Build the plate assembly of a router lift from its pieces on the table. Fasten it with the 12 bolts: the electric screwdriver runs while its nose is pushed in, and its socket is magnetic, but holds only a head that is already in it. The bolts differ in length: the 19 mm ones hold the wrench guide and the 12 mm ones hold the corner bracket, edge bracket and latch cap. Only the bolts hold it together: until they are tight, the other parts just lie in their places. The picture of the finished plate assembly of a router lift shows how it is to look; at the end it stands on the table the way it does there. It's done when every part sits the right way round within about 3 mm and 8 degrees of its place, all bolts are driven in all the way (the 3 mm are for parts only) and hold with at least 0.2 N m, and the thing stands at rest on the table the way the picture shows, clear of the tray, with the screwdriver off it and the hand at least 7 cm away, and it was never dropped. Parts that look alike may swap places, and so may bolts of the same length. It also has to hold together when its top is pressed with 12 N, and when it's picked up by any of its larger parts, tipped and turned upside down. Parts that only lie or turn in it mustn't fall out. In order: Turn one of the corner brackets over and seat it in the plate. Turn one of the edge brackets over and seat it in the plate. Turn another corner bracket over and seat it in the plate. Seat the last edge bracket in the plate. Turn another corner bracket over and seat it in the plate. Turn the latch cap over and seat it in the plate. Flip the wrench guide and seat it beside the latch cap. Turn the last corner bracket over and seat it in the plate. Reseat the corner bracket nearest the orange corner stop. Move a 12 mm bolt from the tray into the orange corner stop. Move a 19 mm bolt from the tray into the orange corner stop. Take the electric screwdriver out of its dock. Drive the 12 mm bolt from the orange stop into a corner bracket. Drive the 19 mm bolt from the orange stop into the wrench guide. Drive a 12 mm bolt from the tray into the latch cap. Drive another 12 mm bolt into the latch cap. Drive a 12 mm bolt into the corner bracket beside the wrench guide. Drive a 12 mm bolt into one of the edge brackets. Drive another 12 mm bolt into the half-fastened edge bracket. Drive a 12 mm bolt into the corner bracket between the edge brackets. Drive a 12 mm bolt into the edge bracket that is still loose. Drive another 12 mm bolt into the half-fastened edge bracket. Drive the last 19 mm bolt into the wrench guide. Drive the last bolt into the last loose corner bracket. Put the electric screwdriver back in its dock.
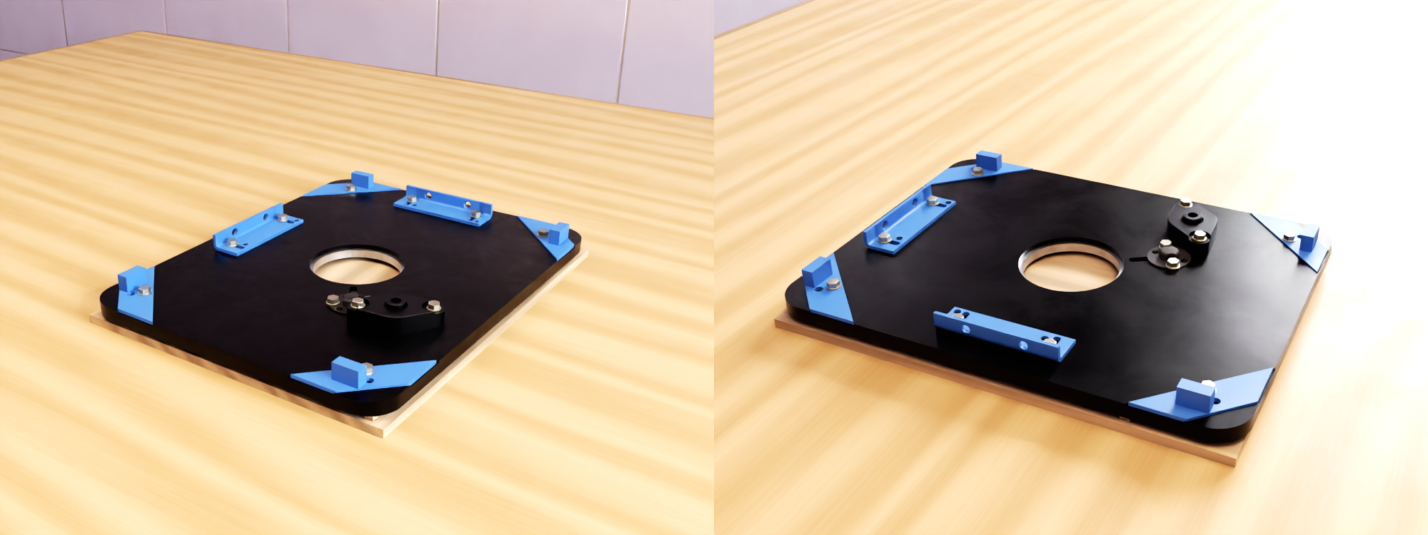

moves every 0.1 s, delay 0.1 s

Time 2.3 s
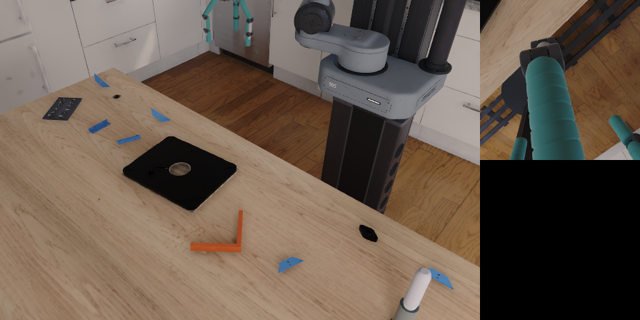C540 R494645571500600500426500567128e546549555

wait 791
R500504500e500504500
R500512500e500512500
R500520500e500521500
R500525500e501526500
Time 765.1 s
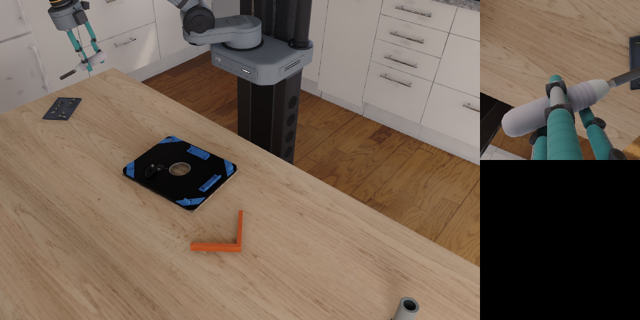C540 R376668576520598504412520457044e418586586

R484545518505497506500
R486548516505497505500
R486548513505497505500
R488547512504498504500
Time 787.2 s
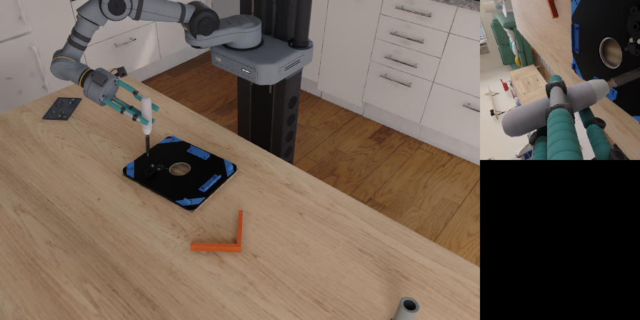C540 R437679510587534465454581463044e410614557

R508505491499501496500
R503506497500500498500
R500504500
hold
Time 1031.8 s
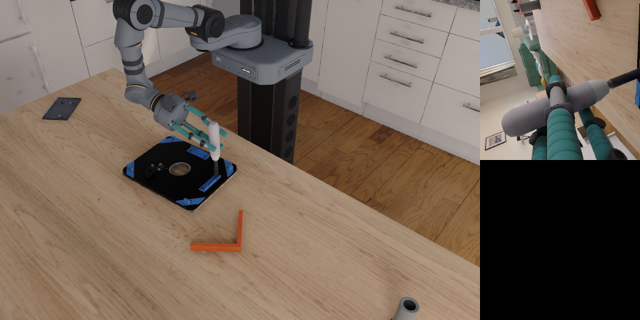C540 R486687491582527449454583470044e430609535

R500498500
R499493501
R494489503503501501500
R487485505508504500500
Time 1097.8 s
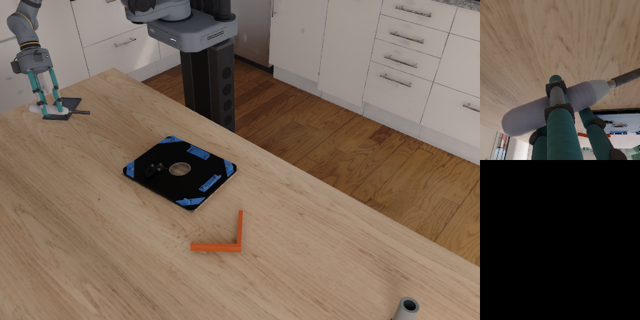C540 R348697546530577444518553583044e359597611

R543487473487481504500
R543488472487481504500
R542487472487481504500
R544486472486481504500
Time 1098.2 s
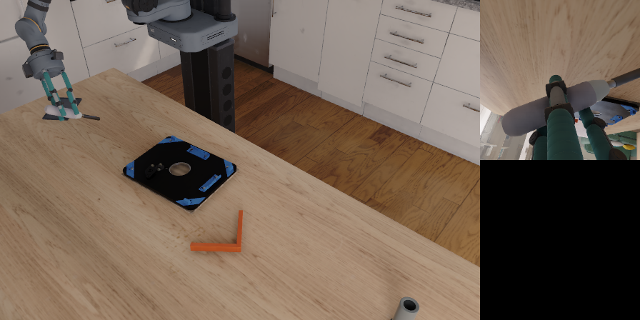C540 R364692536540570441494566574044e363597606

R544485474485482503500
R545485474485482503500
R544486473485483504500
R544488473485483504500
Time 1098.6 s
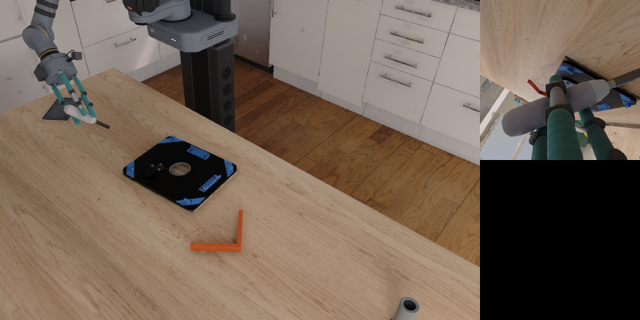C540 R385686522554558439470581551044e371598596

R544488474484484503500
R544488474484485503500
R543488473484485503500
R544488472483485502500
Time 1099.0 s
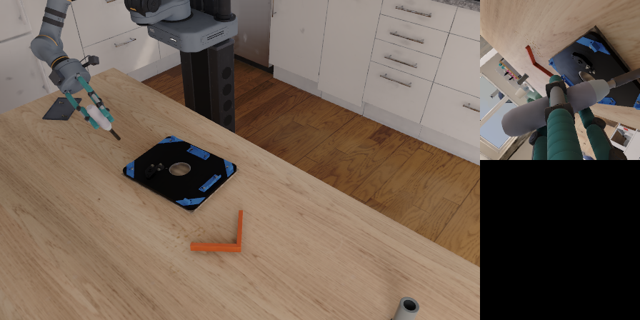C540 R404681510566547442457587522044e378603587

R544488472483486502500
R544488473483487502500
R543487474483488502500
R538489476484490501500
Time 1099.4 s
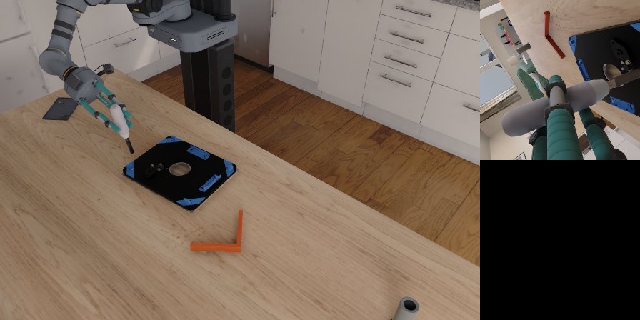C540 R423676498577535446452587490044e386611578

R529495480486492501500
R522501485489494500500
R513506490493497500500
R506507495
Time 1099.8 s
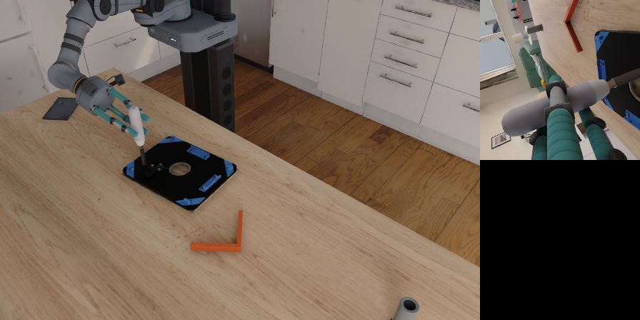C540 R434676491582527449454584471044e391620573

R502506499499500500500
R500504500
hold
hold
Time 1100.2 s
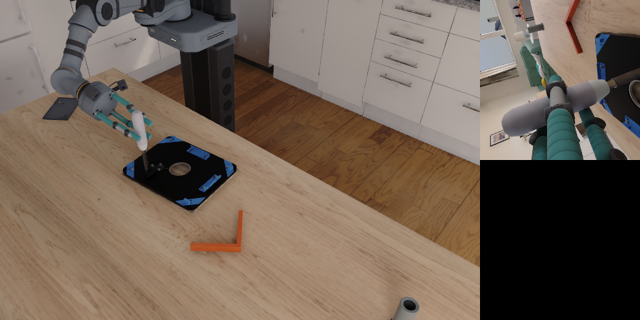C540 R434678491582527449454584470044e391622572

hold
R500499501
hold
hold
hold
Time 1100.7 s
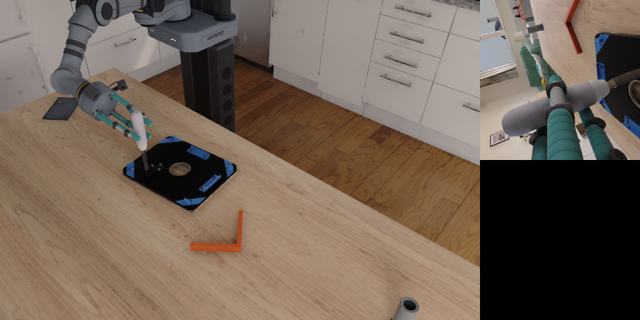C540 R434678491582527449454583470044e391622572

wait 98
R497498502501501500500
R493495504503502500500
R485490509506504500500
R476486515510506500500
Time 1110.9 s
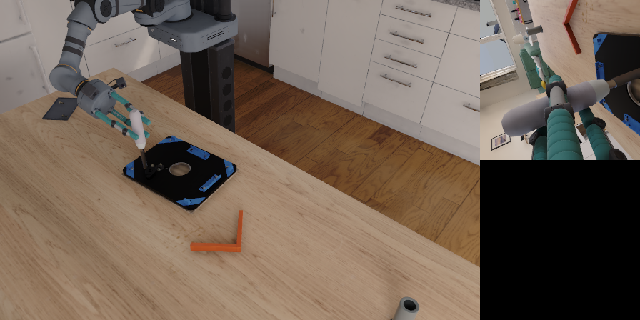C540 R432677492580529448453584474044e390620573

R468482521514508499500
R463479524516509499500
R459481526518511499500
R458486527519513498500
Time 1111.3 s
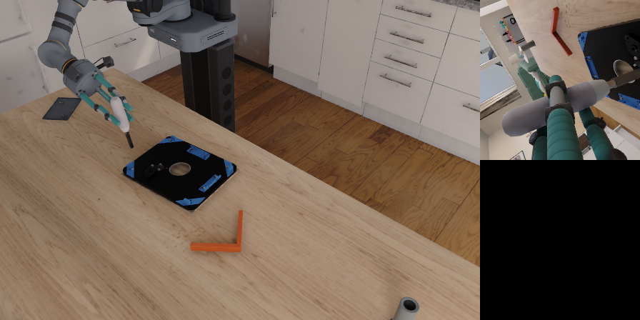C540 R416668503572541444452588503044e385601585

R456491527519514497500
R454497528519515498500
R452501530519516498500
R453502531519517497500
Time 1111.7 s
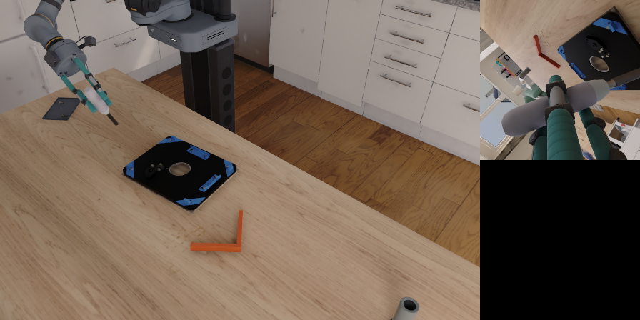C540 R396667515561555443460583538044e380591596

R453502530519517497500
R454502529518518497500
R454502529517519497500
R453501529517519497500
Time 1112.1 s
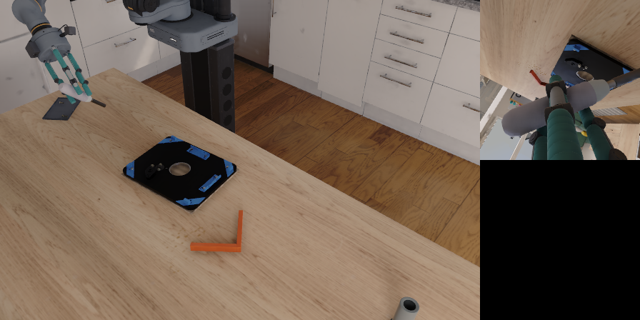C540 R377668528548568444479571567044e376586605

R453499528516520497500
R452499529516521498500
R452499531516521498500
R453499531516521497500
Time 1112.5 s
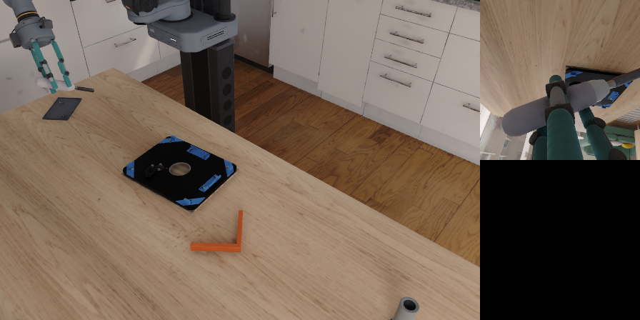C540 R359667539536577448501555583044e373585611

R453500530515522497500
R452501530514523498500
R453502530513523499500
R453502530513523499500
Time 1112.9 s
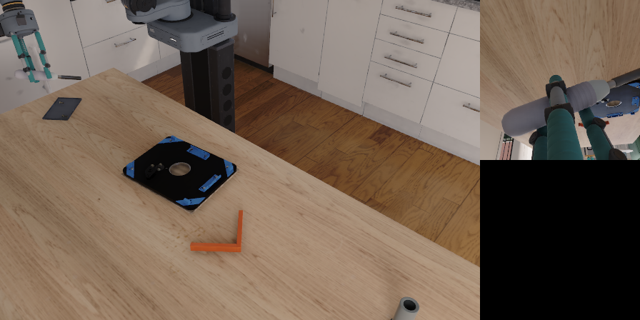C540 R336668554522588457536533587044e367586617

R455504528512523499500
R458510527511521499500
R464519524509519500500
R470530520508516500500
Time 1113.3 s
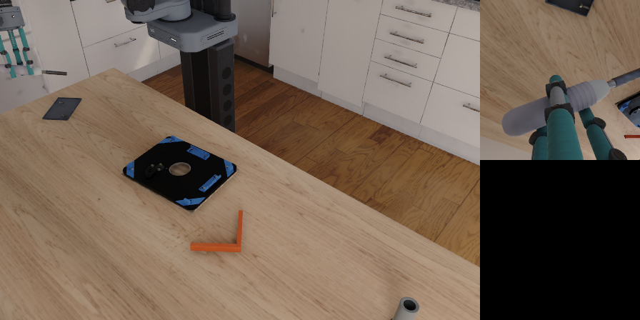C540 R319672566512593467563519575044e360590619

R475538517507514500500
R476544515506513500500
R477546515505512501500
R477547514505512501500
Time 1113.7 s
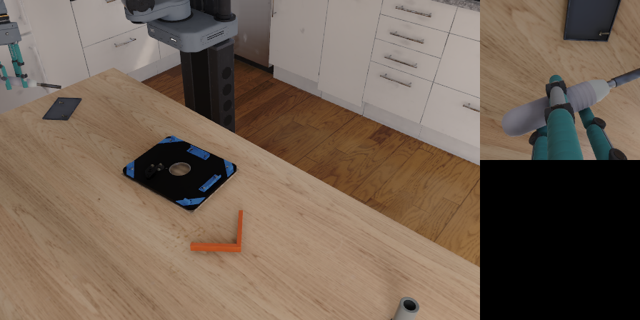C540 R308690573507596473577512563044e353599618

R479546513505511501500
R482543512505510501500
R486536509503508501500
R491527506502505501500
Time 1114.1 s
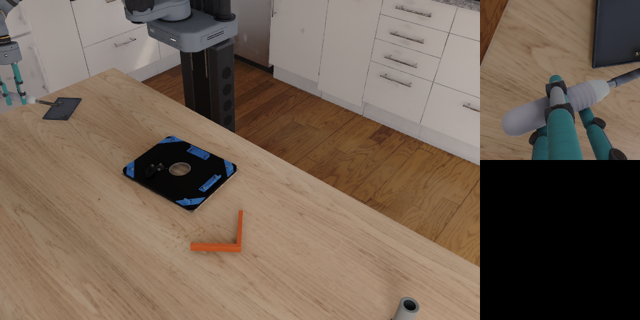C540 R300709578503598479586508551044e346611617

R495519504501503501500
R498510501
R500504499500500500500
hold
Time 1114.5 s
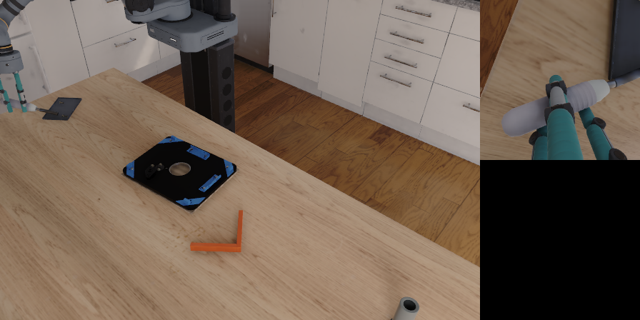C540 R299714579501598480587509549044e345615616

hold
hold
R501499501
hold
hold
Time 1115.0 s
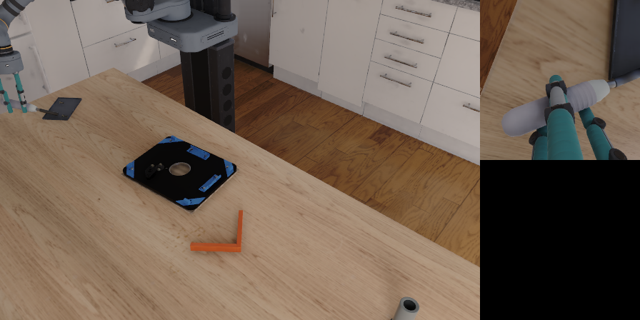C540 R299715579502598480587509549044e345615616

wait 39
R502500502500502500500
R505501506500504500500
R505501506500504500500
R504502503
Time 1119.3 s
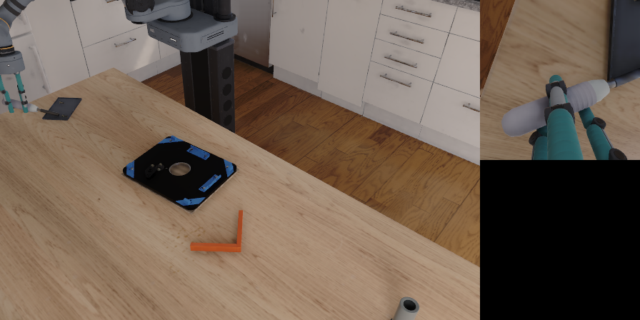C540 R300715581501598480589509545044e346613617

R502503500501500499500
R501504499
hold
hold
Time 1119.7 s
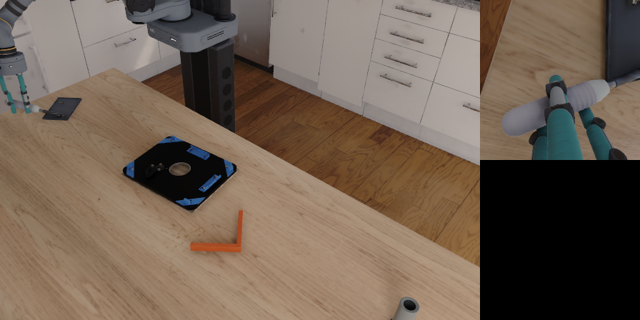C540 R301717581502598480589507545044e346614616

hold
hold
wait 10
R500499500
R501497498500499501500
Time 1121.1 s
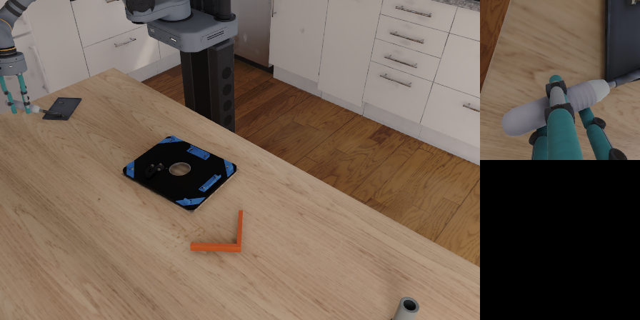C540 R301716581502598480589507545044e346614616

R502496497500498501500
R503496497
R503498499
R503499500
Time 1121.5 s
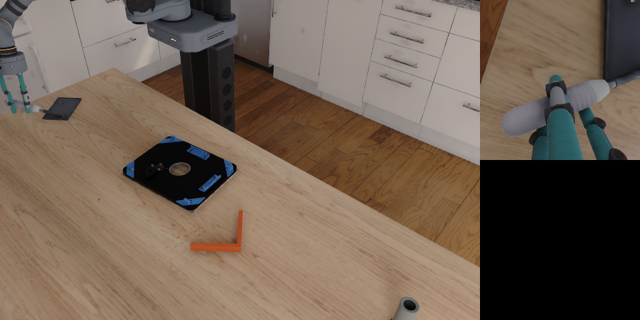C540 R302715580501598480588508546044e347613616

R504499500
R504499500
R504499500
R503501500
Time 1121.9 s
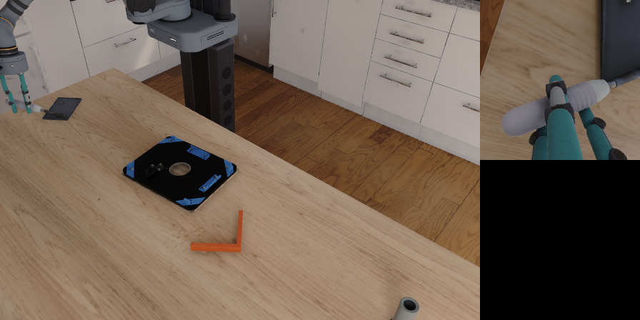C540 R302715580501598480588509546044e347612616

R503502500
R503502499
R503502499
hold
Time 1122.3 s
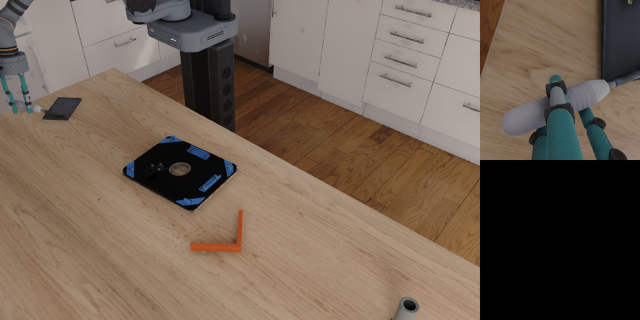C540 R302716580501598480588509547044e347612615

hold
hold
hold
hold
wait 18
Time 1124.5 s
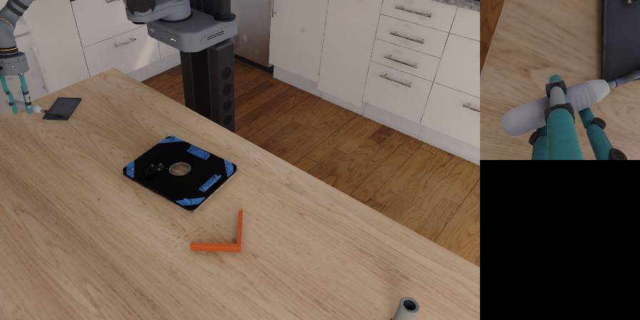C540 R302716580501598480588509546044e347612616

hold
R505502499
R506503499
R507503499
R507503499
R506503499
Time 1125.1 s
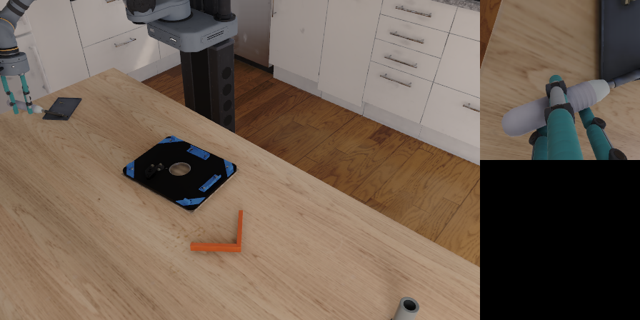C540 R303716580502598480588508546044e347612616

hold
R502502499
R501502499
R501500499
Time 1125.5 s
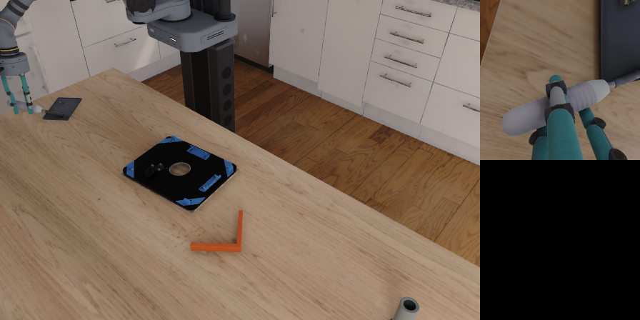C540 R303716580502598480588508546044e347613616

R500500499
hold
hold
hold
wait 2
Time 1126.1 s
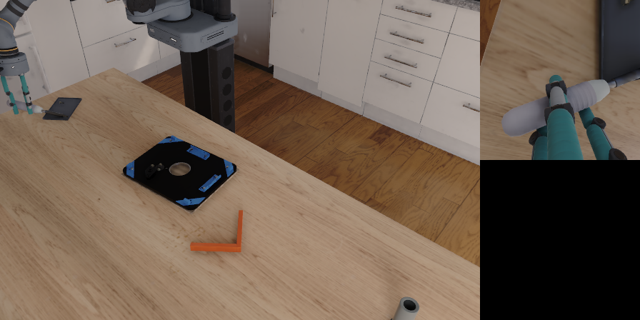C540 R303716580502598480588508546044e347613615

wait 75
R500499500
R499498500
R498494500
R498489499500499500500
R501485497499497500500
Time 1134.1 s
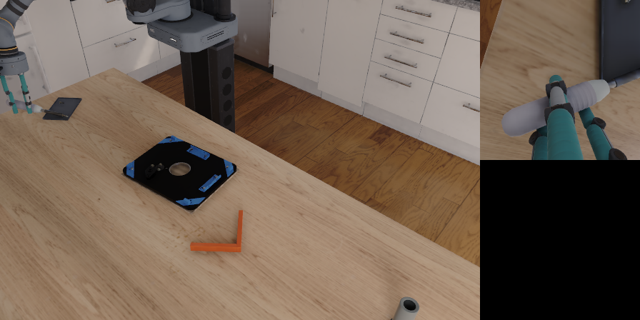C540 R303714580502598480588508547044e347612615

R509482492497493500500
R519481486495488499500
R529483479493483499500
R537486475491479499500
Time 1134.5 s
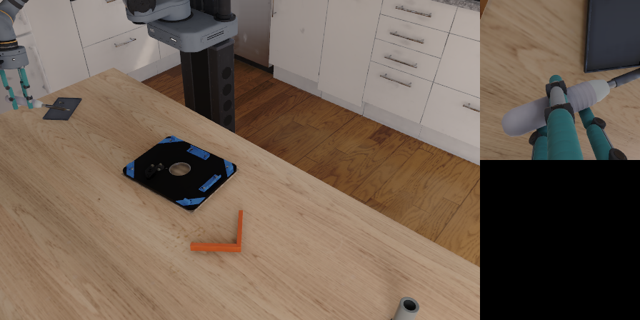C540 R310707574506596474579512561044e351605615

R541488472490477500500
R543488471489477500500
R545489471488477500500
R545489471488477501500
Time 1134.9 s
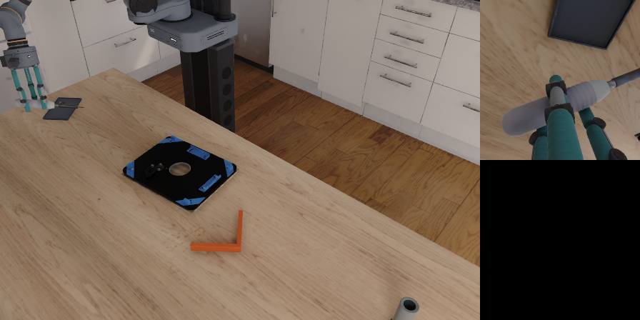C540 R325703563514592464557522579044e356600613

R543487471488477501500
R543486470488477501500
R543487471487477501500
R545488472486478501500
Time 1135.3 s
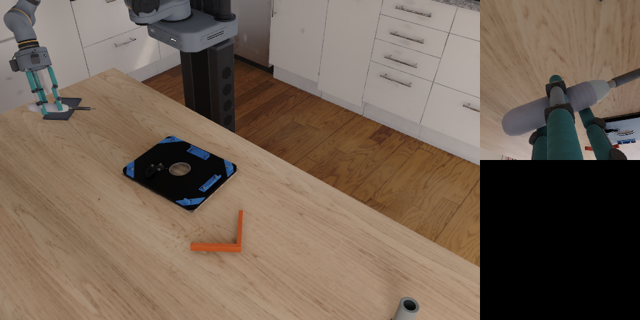C540 R344698550525585455527539588044e362597609

R544487472486479502500
R544487471485479502500
R544487471485479502500
R544488472485480502500
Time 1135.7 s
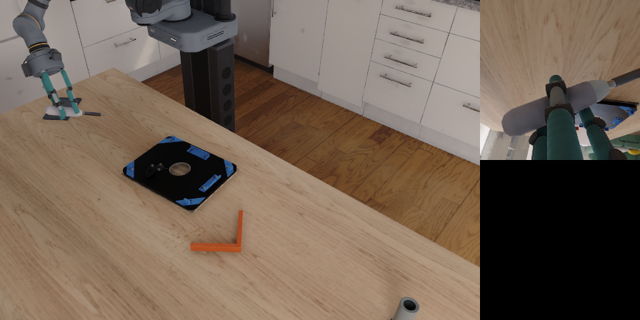C540 R365692536540575447494560580044e369596602

R544488473485481502500
R545487473484481502500
R545487472483481503500
R545487473483482503500
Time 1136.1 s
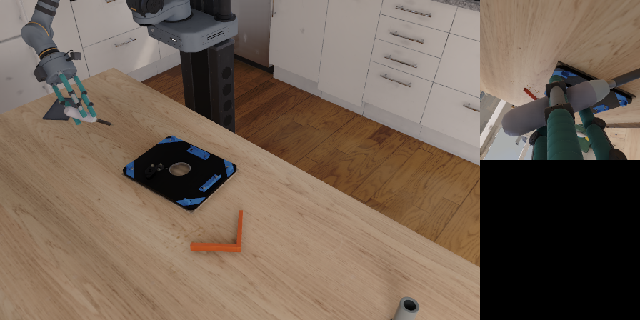C540 R385687523553563444471576558044e374598595

R546486472482483502500
R545486472482483502500
R544487472482484502500
R542488472482485502500
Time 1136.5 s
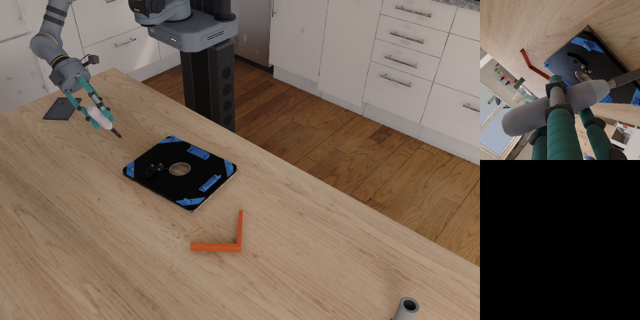C540 R402682512564552443458585531044e379601589

R542488472481486502500
R541487472481486501500
R541487473481487501500
R538489475481489501500
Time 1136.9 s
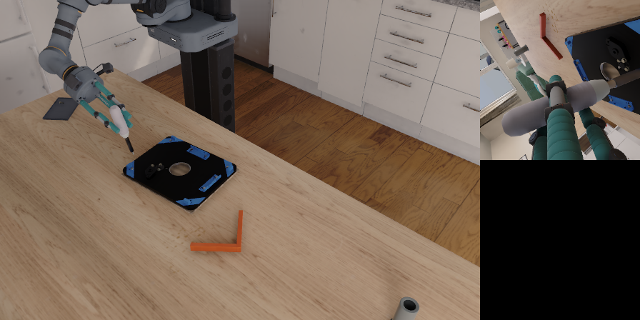C540 R422676499576537447452588493044e387611578

R532494479484492501500
R524499484488494500500
R515504490492496500500
R506506495496499500500
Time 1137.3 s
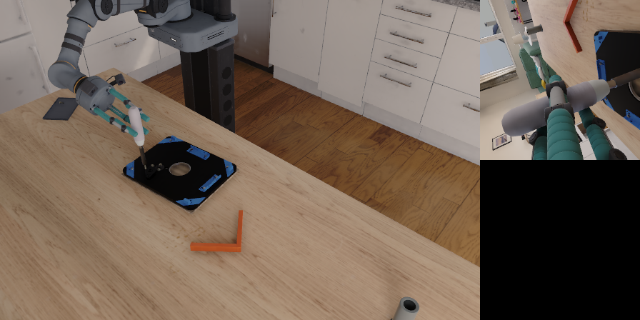C540 R433676491582528449454584471044e392620572

R502506498
R500504500
R500502500500500500500
hold
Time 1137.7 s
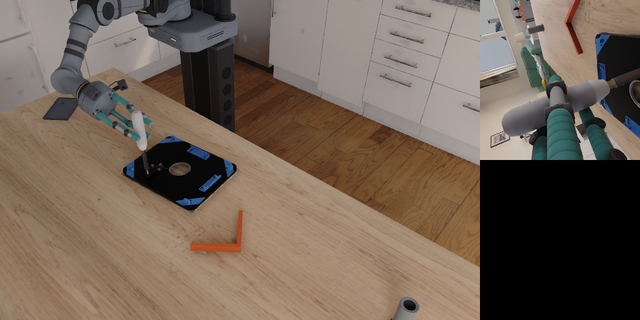C540 R434678491581527449454584470044e392621572

hold
hold
hold
hold
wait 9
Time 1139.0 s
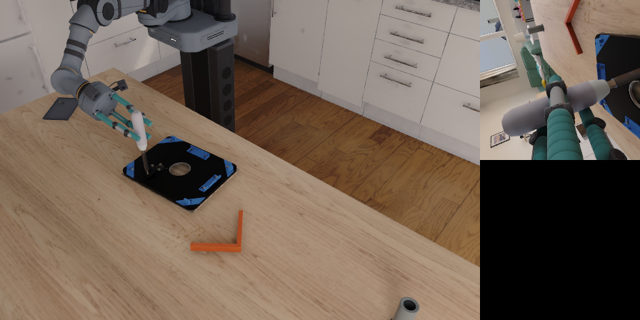C540 R434678491581527449454584471044e392621572

hold
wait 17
R500500500
R501501499
R501502499
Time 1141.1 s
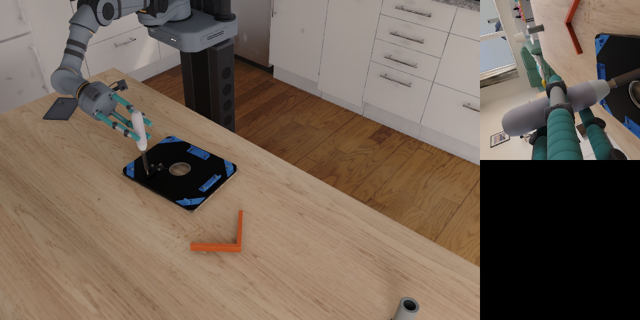C540 R434678491581527449454584471044e392622572

R501503500
R501502500
R501501500
R500501500
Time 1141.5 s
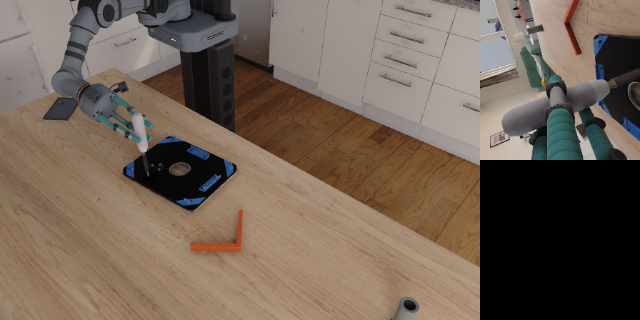C540 R434679490581527449454584470044e393623571

R500502500
hold
R500500500
hold
